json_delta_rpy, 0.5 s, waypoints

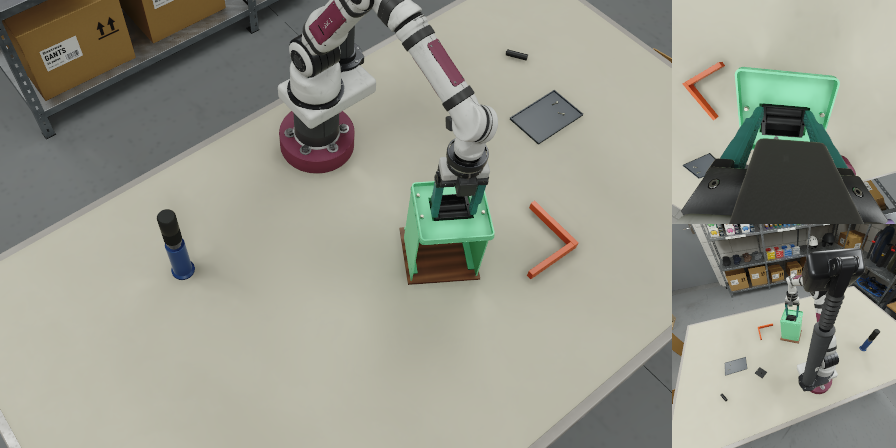R 409 16 962, 0 0 -100, -54 -84 0, 60. Camera 899 -643 2135, -43 33 -84, 61 79 0

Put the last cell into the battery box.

{"arm": {"position": {"x": 1.2, "y": -0.9, "z": 28.6}, "rotation": {"roll": -0.3, "pitch": 0.1, "yaw": 0.0}}}
